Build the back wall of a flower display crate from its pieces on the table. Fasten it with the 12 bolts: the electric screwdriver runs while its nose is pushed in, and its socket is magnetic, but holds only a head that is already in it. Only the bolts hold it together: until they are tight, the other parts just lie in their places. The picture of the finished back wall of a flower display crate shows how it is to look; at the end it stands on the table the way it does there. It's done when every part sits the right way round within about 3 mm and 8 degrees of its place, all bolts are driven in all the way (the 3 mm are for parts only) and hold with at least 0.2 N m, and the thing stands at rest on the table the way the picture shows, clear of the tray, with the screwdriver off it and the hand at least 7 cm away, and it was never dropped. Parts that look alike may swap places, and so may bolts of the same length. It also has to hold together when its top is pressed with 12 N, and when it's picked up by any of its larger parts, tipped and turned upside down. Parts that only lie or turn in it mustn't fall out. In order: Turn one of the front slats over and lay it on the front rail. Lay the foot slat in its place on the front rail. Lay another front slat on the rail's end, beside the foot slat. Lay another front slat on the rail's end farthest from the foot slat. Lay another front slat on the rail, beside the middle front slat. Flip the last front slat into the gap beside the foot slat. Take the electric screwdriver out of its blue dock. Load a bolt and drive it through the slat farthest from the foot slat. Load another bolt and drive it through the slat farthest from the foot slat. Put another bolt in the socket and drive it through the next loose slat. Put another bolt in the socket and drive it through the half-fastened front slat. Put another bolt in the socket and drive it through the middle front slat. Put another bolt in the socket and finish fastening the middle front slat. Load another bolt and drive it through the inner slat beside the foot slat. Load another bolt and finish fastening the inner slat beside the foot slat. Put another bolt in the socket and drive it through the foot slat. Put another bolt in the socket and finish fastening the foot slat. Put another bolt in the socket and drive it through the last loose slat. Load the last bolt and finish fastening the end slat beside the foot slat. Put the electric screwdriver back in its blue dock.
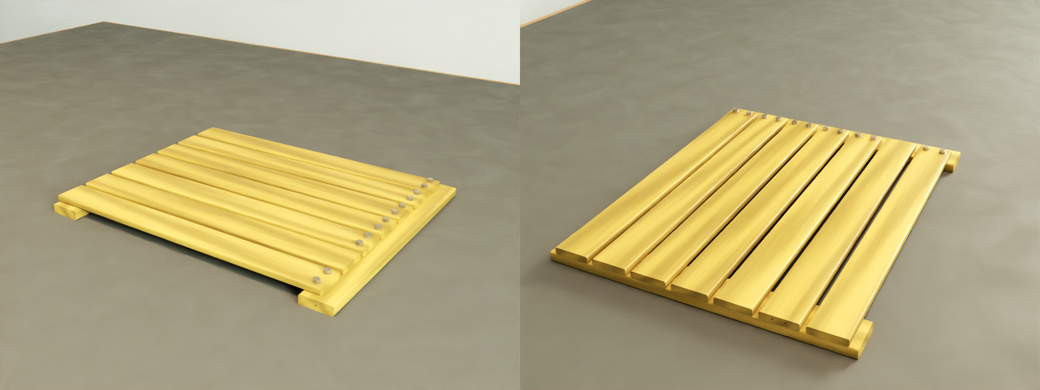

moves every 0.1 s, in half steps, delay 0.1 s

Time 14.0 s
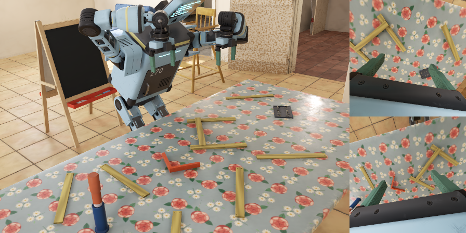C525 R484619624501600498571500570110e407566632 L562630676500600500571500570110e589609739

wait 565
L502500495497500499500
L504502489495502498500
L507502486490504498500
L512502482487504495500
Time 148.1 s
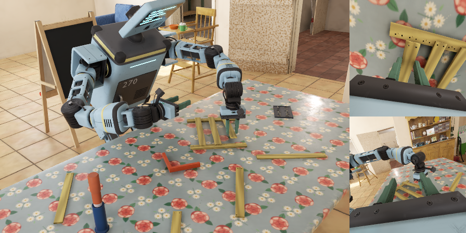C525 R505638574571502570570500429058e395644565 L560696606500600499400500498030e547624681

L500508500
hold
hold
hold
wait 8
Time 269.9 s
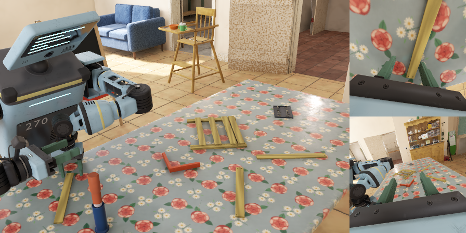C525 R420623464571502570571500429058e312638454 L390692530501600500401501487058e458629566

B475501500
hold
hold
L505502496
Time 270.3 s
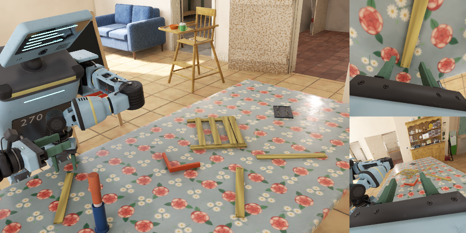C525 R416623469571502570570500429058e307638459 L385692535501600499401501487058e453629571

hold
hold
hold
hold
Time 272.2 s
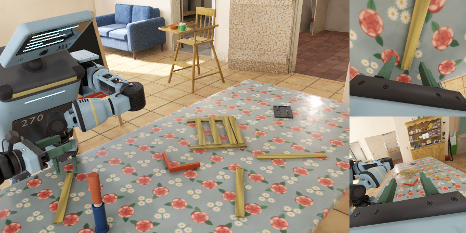C525 R416623468571502570570500429058e307638458 L386694534501600500401501487058e453631570

L497530499
L499528498
L500526500
L500524500
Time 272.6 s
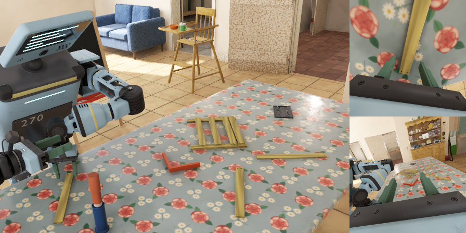C525 R416623468571502570570500429058e307638458 L385700534501600500401501487058e453635570

L500518500
L500510500
L500506500
hold
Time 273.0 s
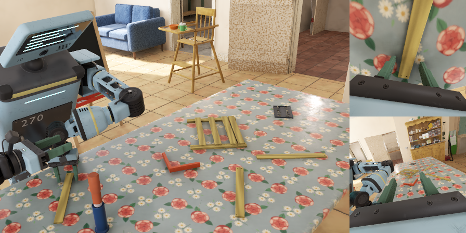C525 R416623468571502570570500429058e307638458 L385703534501600500401501487058e452636570

hold
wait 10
L500498500
hold
hold
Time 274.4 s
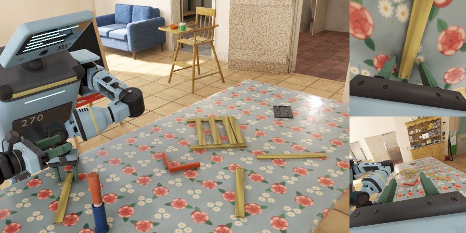C525 R416623468571502570570500429058e307638458 L385703534501600500401501487058e452636570

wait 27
L500500500500500500460
L500500500500500500460
L500500500500500500460
L500500500500500500465
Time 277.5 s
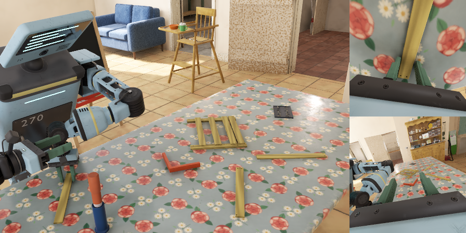C525 R416623468571502570570500429058e307638458 L385703534501600500401501487030e452636570

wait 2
L500498500
L500490500
L502480499
L505470502500496500500
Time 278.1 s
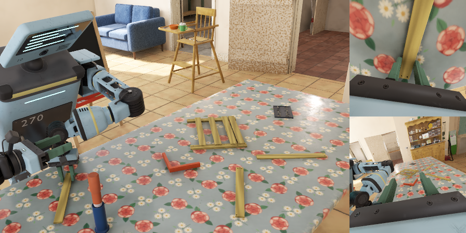C525 R416623468571502570570500429058e307638458 L385702534501600500401501487030e453635570

L515464509500490500500
L531468517500480500500
L549476527500468500500
L565486535500458500500e550486559
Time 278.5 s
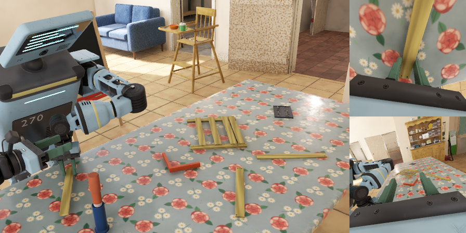C525 R416623468571502570570500429058e307638458 L390695536500600500403500476030e458632576

L574494539500452500500
L578498542500448500500
L579498542500448500500
L579498542500448500500
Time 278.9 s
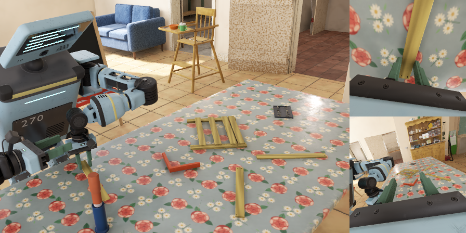C525 R416623468571502570570500429058e307638458 L406694545500600499418500442030e470630593

L579498542500448500500e534492588
L579498542502448499500
L578498542502448499500
L578496542500448500500
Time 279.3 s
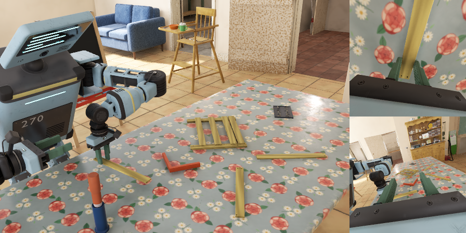C525 R416623468571502570570500429058e308638458 L424693554500600500447500415030e476629613

L578496542500448500500
L578498542500448500500e504488588
L578498542500448500500
L578496542500448500500
